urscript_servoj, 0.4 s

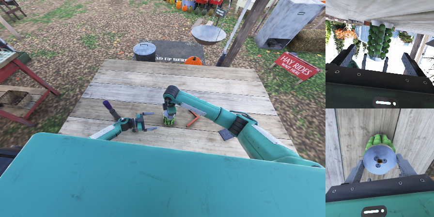R joints 47 15 -72 96 -131 97 142, 495 9 134, 0 0 -100, -94 -34 0, 76. L joints 2 39 -41 93 -46 35 -111, 455 116 72, 34 -92 -18, 94 35 0, 110. Torso joints 774. Base. Camera 123 10 791, 52 6 -85, 12 -99 0
servoj([0.8216, 0.2641, -1.2651, 1.6745, -2.2899, 1.6970, 2.4704]) # right
rq_move(79) # right
servoj([0.0326, 0.6832, -0.7102, 1.6156, -0.8034, 0.6116, -1.9435]) # left
rq_move(1) # left
set_torso([0.774])
set_base([0.000, 0.000, 0.0000])

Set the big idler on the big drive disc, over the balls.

servoj([0.8161, 0.2660, -1.2686, 1.6728, -2.2950, 1.6896, 2.4697]) # right
rq_move(102) # right
servoj([0.0323, 0.6836, -0.7102, 1.6165, -0.8034, 0.6111, -1.9436]) # left
rq_move(0) # left
set_base([0.000, 0.000, -0.0001])
